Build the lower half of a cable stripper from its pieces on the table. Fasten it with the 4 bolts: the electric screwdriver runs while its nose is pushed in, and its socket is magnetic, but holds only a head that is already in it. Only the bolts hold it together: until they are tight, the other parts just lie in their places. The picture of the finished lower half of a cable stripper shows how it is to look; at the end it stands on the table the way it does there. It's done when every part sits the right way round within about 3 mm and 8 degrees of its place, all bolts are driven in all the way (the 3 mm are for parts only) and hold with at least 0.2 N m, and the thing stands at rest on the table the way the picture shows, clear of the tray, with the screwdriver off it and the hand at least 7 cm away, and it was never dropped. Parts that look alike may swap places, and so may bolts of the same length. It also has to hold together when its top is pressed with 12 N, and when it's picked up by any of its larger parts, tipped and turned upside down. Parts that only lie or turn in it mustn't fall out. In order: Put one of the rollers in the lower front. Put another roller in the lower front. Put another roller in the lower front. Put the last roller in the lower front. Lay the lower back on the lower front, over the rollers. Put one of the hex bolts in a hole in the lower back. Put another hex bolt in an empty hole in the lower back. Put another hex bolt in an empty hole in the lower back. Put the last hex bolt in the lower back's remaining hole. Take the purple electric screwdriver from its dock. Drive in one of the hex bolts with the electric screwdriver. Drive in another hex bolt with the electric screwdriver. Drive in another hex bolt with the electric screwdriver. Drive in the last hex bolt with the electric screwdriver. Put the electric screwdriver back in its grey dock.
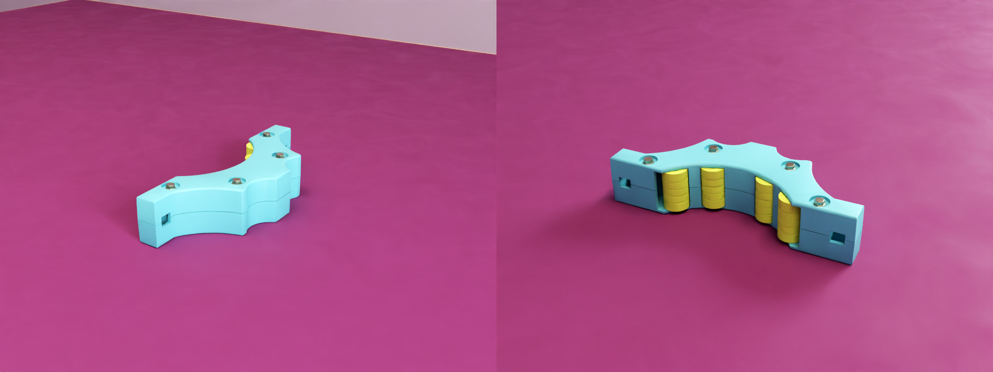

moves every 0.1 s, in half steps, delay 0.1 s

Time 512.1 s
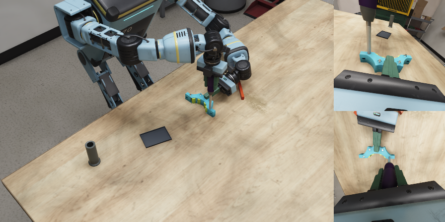C545 R535774559501600500585499447029e458725559 L531802574418524448446501584000e554779675

hold
hold
R503518497
hold
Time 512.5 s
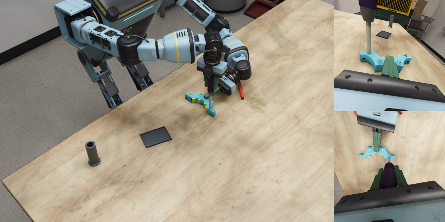C545 R535774559501600500585499447029e458725559 L531802574418524448446501584000e554779675

hold
hold
hold
hold
